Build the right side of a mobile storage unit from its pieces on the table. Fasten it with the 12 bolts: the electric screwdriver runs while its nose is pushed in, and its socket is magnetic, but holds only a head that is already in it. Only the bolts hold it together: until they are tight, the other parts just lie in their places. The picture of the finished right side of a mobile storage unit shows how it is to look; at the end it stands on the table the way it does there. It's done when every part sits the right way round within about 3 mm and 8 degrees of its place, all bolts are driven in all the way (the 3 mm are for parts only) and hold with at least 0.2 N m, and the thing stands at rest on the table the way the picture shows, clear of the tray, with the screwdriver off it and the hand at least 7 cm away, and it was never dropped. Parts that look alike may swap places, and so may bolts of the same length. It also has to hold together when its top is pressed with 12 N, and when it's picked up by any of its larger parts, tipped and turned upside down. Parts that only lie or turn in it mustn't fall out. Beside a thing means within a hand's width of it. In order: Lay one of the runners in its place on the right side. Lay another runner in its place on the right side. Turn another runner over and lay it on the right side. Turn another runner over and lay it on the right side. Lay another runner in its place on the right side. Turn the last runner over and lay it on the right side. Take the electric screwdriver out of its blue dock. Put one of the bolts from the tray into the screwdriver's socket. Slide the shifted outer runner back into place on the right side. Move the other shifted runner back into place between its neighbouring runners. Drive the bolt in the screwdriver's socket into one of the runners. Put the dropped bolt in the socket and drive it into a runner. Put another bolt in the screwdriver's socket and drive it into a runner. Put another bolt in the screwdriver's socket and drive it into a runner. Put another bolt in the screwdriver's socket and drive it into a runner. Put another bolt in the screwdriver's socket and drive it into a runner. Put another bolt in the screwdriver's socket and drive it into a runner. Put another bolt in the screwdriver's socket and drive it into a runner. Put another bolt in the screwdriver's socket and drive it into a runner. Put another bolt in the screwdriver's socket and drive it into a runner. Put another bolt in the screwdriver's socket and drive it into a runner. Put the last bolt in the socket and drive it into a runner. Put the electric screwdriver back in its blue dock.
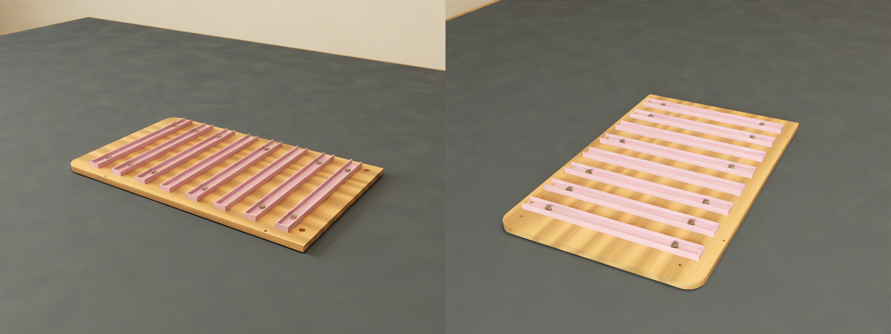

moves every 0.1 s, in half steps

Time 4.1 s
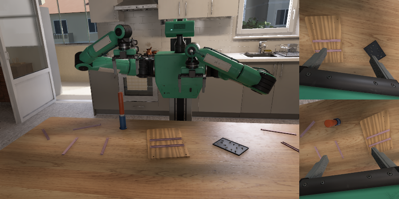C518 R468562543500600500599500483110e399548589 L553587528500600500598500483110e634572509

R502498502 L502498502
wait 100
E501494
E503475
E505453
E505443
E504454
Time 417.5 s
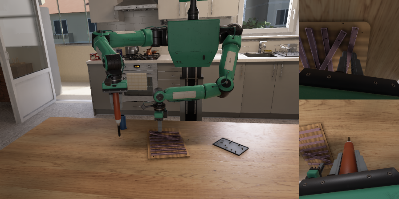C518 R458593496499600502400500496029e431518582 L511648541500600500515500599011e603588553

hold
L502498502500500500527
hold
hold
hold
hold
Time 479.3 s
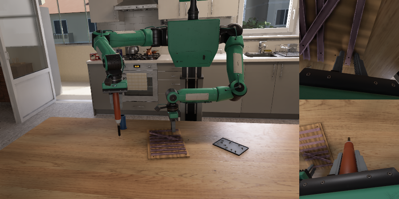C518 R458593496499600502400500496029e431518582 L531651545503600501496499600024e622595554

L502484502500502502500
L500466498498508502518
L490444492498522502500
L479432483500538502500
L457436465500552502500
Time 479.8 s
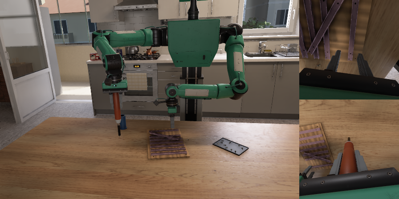C518 R459593496499600502400500496029e431518582 L528641543501600500511500599042e620590549

L441452452500558502500e439446466
L434476447500554502500
L440496450500542502500
L457506461498524502500
L473508476498510502500
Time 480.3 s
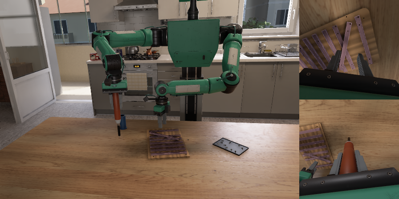C518 R458594496500600502400500496029e431518582 L513636531501600500550499587042e605578544

L490504490
hold
hold
hold
hold
hold
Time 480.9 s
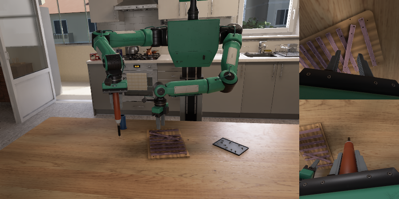C518 R458593496499600502400500496029e431518582 L511637529500600500551500586042e604578544

hold
hold
hold
hold
hold
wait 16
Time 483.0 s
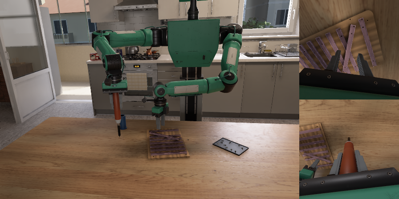C518 R458593496499600502400500496029e431518582 L511637529500600500551500586042e604578544

hold
hold
hold
hold
hold
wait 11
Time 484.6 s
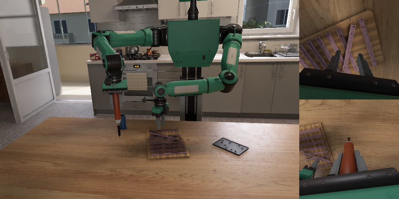C518 R458593496499600502400500496029e431518582 L511637529500600500551500586042e604578544

hold
hold
hold
hold
hold
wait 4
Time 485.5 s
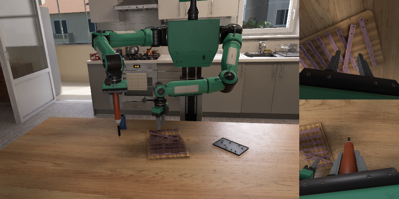C518 R458593496499600502400500496029e431518582 L511637529500600500551500586042e604578544

hold
hold
hold
hold
hold
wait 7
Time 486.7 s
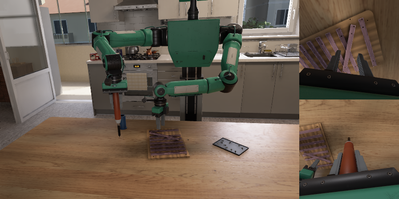C518 R458593496499600502400500496029e431518582 L511637529500600500551500586042e604578544

hold
hold
hold
hold
hold
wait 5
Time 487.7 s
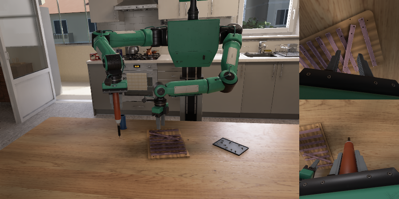C518 R458593496499600502400500496029e431518582 L511637529500600500551500586042e604578544

hold
hold
hold
hold
hold
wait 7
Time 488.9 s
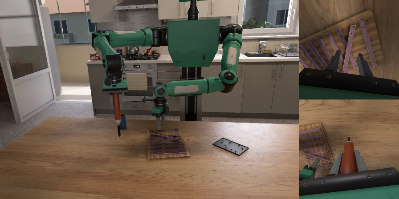C518 R458593496499600502400500496029e431518582 L511637529500600500551500586042e604578544

hold
hold
hold
hold
hold
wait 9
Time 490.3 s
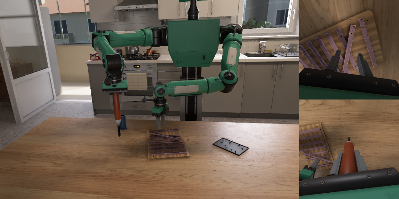C518 R458593496499600502400500496029e431518582 L511637529500600500551500586042e604578544

L502498502500500500484
L502508502
L500522502
L500538502
L500546502
